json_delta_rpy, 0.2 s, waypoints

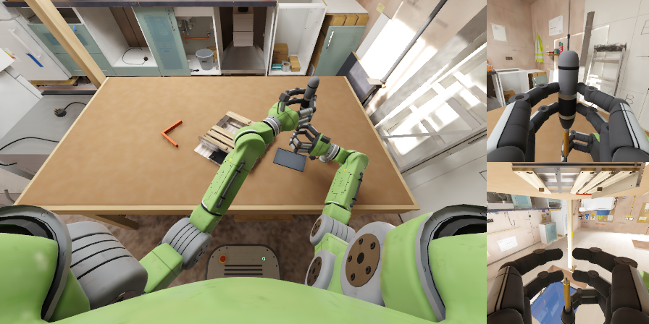R 565 -201 937, 50 86 8, -87 50 -1, 12, tips 18 -14 130, 18 14 131, -18 14 131, -18 -14 131. L 556 -203 1105, 67 -74 5, -74 -67 1, 21, tips 19 19 145, 18 -18 145, -18 -19 146, -18 19 146. Base. Head 0 58. Camera 102 -2 1457, 53 0 -85, 0 -100 0

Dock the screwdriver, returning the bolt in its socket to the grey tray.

{"right": {"position": {"x": 1.0, "y": 0.1, "z": 7.1}, "thumb": {"thumb_x": 0.0, "thumb_y": -0.1, "thumb_z": 0.0}, "index": {"index_x": 0.0, "index_y": 0.3, "index_z": 0.6}, "middle": {"middle_x": 0.0, "middle_y": 0.1, "middle_z": 0.2}, "ring": {"ring_x": 0.0, "ring_y": -0.3, "ring_z": 0.2}}, "left": {"position": {"x": -0.2, "y": 0.3, "z": 0.8}, "rotation": {"roll": 0.0, "pitch": -0.1, "yaw": 0.0}, "grip": 0.05, "thumb": {"thumb_x": 0.0, "thumb_y": -28.6, "thumb_z": -15.2}, "index": {"index_x": -1.0, "index_y": 41.2, "index_z": -25.0}, "middle": {"middle_x": -1.0, "middle_y": 42.0, "middle_z": -25.0}, "ring": {"ring_x": -1.0, "ring_y": -44.0, "ring_z": -30.0}}}
